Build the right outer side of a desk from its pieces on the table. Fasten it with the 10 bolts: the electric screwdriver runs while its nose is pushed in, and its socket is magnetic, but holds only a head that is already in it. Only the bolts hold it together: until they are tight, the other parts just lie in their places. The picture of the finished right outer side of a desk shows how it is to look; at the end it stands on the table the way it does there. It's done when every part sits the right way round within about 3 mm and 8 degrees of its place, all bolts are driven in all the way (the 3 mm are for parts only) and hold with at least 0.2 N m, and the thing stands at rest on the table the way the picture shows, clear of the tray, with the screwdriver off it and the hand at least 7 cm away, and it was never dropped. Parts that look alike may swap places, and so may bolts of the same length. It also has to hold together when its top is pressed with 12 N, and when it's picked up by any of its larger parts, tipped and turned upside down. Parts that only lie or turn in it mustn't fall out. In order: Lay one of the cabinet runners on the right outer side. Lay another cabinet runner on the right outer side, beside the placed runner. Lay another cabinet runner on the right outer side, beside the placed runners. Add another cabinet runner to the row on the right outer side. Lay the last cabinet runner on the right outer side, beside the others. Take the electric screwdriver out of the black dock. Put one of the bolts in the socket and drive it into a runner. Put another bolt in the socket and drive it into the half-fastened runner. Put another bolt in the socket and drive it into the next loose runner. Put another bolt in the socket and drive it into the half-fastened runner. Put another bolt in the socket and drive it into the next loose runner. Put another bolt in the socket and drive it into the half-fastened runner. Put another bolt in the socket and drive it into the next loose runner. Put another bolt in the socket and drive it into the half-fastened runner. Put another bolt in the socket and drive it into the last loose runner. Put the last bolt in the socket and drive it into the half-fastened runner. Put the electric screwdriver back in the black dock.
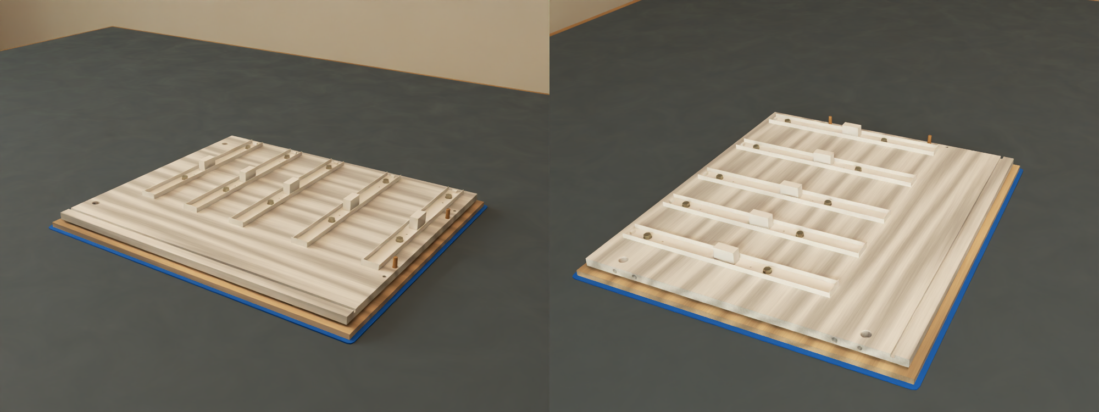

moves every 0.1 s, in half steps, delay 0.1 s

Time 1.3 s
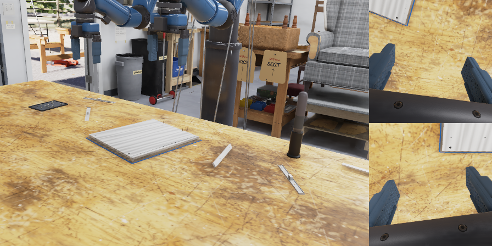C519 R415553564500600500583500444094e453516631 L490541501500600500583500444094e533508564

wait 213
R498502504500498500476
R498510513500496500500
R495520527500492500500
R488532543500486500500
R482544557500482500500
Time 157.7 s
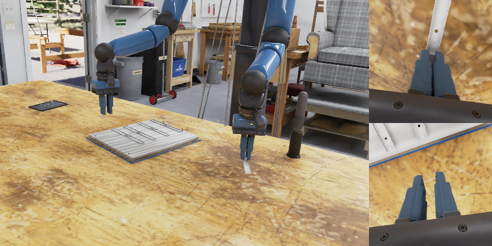C519 R421606588501600499418500443017e477521639 L540610501501600500401501510007e574527570

R508494500 B503465460
B502480476
B500493491
B500499497
B502498496
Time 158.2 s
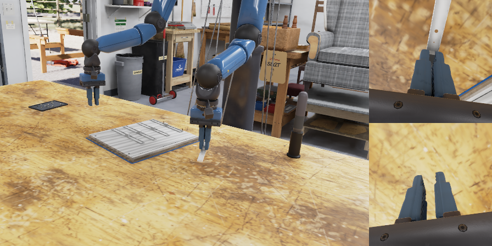C519 R410605606500600499413500450017e470521652 L522610510500600500402500519007e560527576

B503494493
B503492491
B504491490
B504490490
B503491491
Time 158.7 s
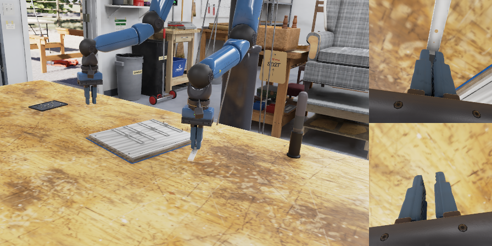C519 R404606613501600499411500453017e466521657 L512610513500600499402501522007e553527578

B502494492
B502496494
B502497496
hold
hold
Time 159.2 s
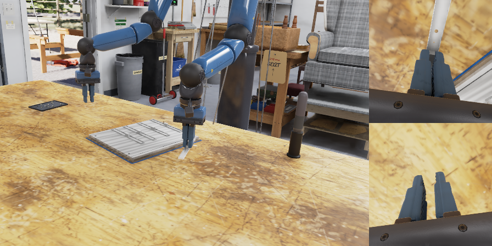C519 R401606617500600499411500455017e464521660 L508610515500600500403500524007e550527579

hold
hold
hold
hold
hold
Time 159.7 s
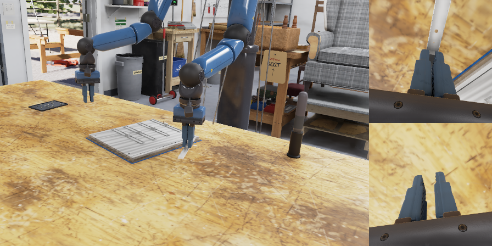C519 R401606617500600499411500455017e464521660 L508610515500600500403500524007e550527579

hold
hold
hold
hold
hold
hold
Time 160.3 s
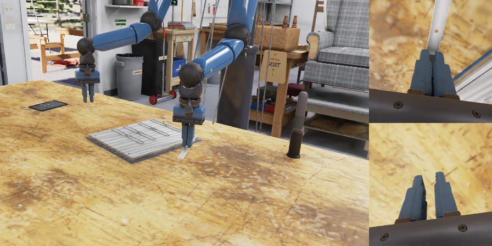C519 R401606617500600499411500455017e464521660 L508610515500600500403500524007e550527579

hold
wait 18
R500498500 L500498500
Re506514503 Le503514503
Re508528506 L500498500e504526507
Re508536506 Le505532509
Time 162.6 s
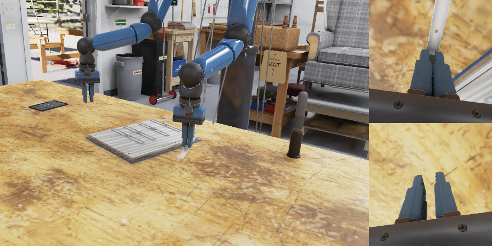C519 R401606617500600499411500455017e464524660 L508610515500600500403500524007e550530580

Re508536506 Le504534507
Re507538505 Le504536507
Re506536503 Le503534506
Re503530503 Le503528503
L500502500
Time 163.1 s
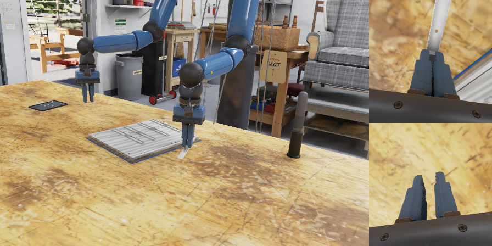C519 R401605617500600499411500455017e466534662 L508610515500600499403500524007e551539581

R501502501e500510500 Le500510500
R501502501 L500500500
hold
hold
hold
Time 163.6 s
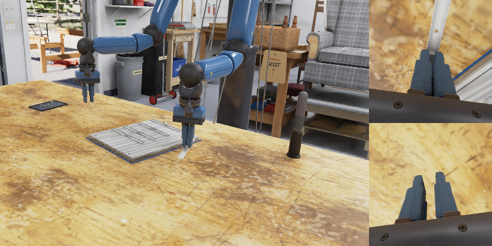C519 R401606617500600499411500455017e467535662 L508610515500600500403500524007e551540581

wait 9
L499498501
L490498504500496500500
L477500508500490500500
L455498517500480500500
L437498523500472500500
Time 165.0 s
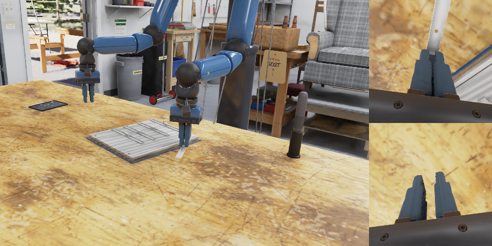C519 R401606617500600499411500455017e467535662 L502610517500600500401500515007e550540581

L420498528500464500500
L407496529501460501500
L403496530501458501500
L404496532501456501500
L403496533500458500500
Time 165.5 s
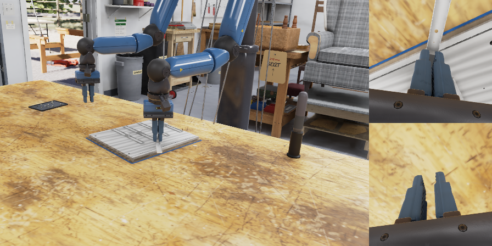C519 R401606617500600499411500455017e467535662 L478609525500600500403500477007e538537576

L403496533500458500500
L401496532500456503500
L404496532500456503500
L413498529501460501500
L423502525500466500500
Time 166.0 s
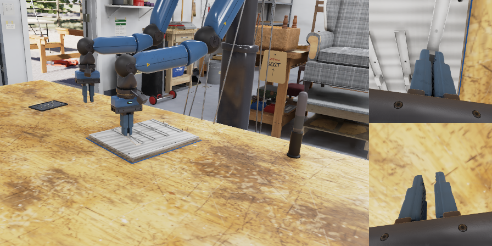C519 R401606617500600499411500455017e467535662 L451609535500600500419500441007e518528572

L441508519500474500500
L461510511501482501500
L481510506
L494506503499498501500
L501504501
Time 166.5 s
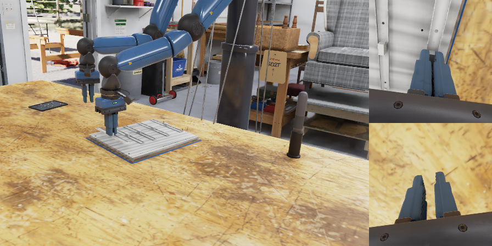C519 R401606617500600499411500455017e467535662 L442612538500600500429500430007e507520570

L500500500500500500500
hold
hold
hold
hold
hold
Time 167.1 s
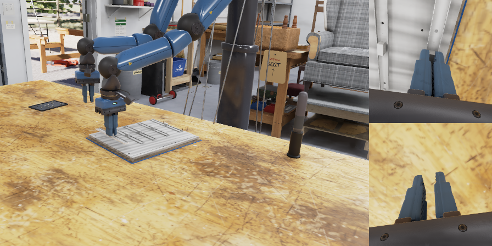C519 R401606617500600499411500455017e467535662 L442612538500600500429500430007e507519569

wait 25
L501500501
L503500503
L503502506
L505506512
L506508516
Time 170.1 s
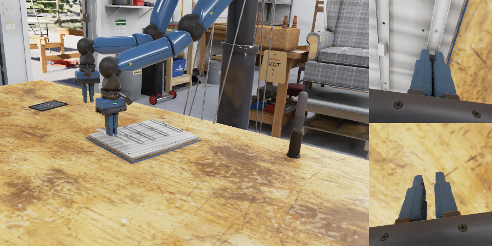C519 R401606617500600499411500455017e467535662 L442612539500600500429500430007e508521570

L505512517500498500500
L505512514
L504512510
L503512506
L501508501
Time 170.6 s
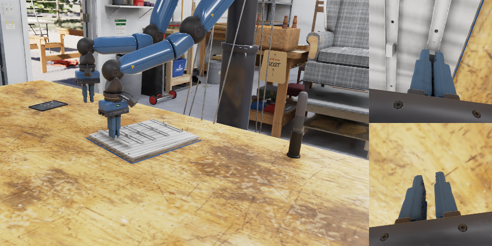C519 R401606617500600499411500455017e467535662 L443616542500600500429500429007e508522572

L500506500
hold
hold
hold
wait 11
L500502500
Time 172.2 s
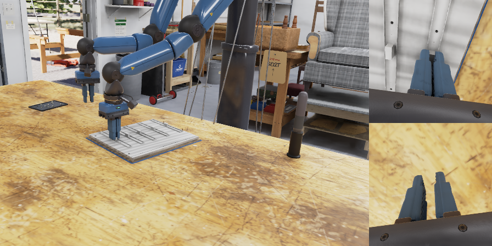C519 R401606617500600499411500455017e467535662 L443617542500600500429500429007e508521572

hold
hold
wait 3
L500504500
hold
hold
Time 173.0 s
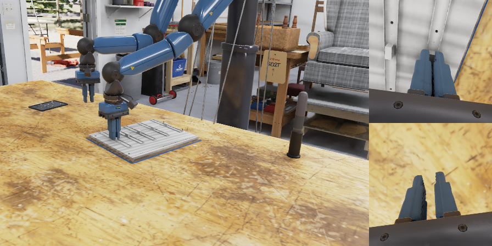C519 R401606617500600499411500455017e467535662 L443617542500600500430500429007e507520571

R499500499
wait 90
L500504500500500500514
L500504500500500500510
hold
L500502500
hold
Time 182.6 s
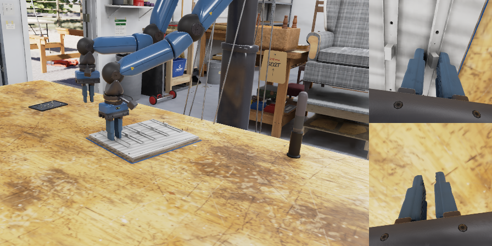C519 R401606617500600499411500455017e466535662 L443617542500600500430500429021e507520571

L501496501
L501492501
L500482500
L500470500
L501464499
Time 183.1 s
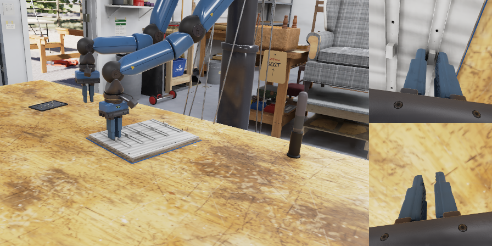C519 R401606617500600499411500455017e466535662 L443614542500600500430500429017e510523573

L503464500
L501468501
L500476500
L500488500
hold
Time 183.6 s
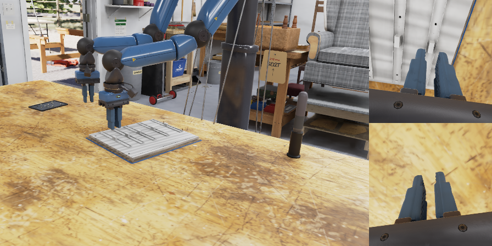C519 R401606617500600499411500455017e466535662 L443606542500600500430500429017e513526574

L500500500
hold
hold
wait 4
R500494500 L500494500
R500480500e500482500 L500480500e501484501
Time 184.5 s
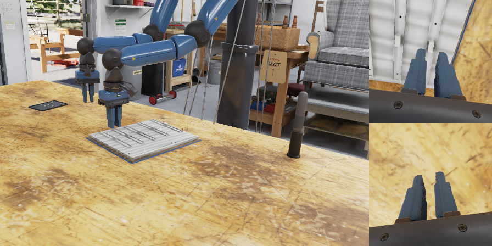C519 R401605617500600499411500455017e466535662 L443606542500600500430500429017e513526574

R501468501e500466500 L501468501e500466500
R501466501e500460500 L500464500e500460500
R501476501e500472500 L501474501e500472500
R500488500
hold
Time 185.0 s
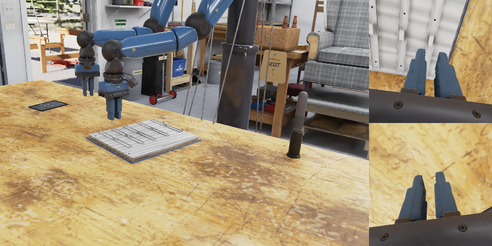C519 R401598617500600499411500455017e466528662 L444599543500600500430500429017e513518574

hold
hold
hold
hold
hold
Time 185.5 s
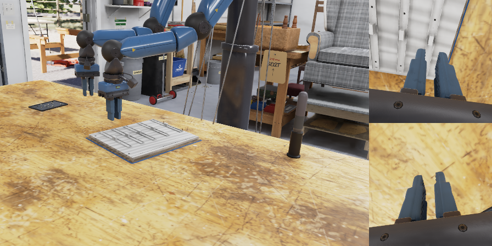C519 R401598617500600499411500455017e466528662 L443599542500600500430500429017e513519574

hold
hold
B500498501
B501491505
B503481512
B505470518
